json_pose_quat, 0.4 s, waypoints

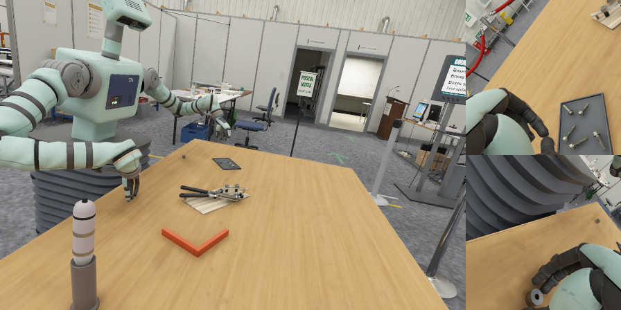R 298 -231 14, 0 0 -100, -23 97 0, 26, tips 13 20 105, 20 59 106, 5 59 106. L 463 300 113, 0 0 -100, -97 25 0, 0, tips 15 -32 90, 15 -47 91, 6 -37 62. Base. Camera 739 -945 449, -16 94 -30, 97 21 14
{"right": {"position": [0.298, -0.231, 0.014], "rotation": [0.001, 0.117, -0.993, 0.000], "gripper": 0.026, "thumb": [0.013, 0.020, 0.105], "index": [0.020, 0.059, 0.106], "middle": [0.005, 0.059, 0.106]}, "left": {"position": [0.463, 0.300, 0.113], "rotation": [0.001, 0.612, -0.791, 0.000], "gripper": 0.000, "thumb": [0.015, -0.032, 0.090], "index": [0.015, -0.047, 0.091], "middle": [0.006, -0.037, 0.062]}, "base": [0.000, 0.000, 0.000]}

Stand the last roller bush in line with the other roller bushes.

{"right": {"position": [0.298, -0.231, 0.013], "rotation": [0.000, 0.117, -0.993, 0.001], "gripper": 0.024, "thumb": [0.013, 0.022, 0.105], "index": [0.020, 0.057, 0.106], "middle": [0.005, 0.058, 0.105]}, "left": {"position": [0.463, 0.300, 0.112], "thumb": [0.015, -0.031, 0.091], "index": [0.016, -0.047, 0.091]}, "base": [0.000, 0.001, 0.000]}
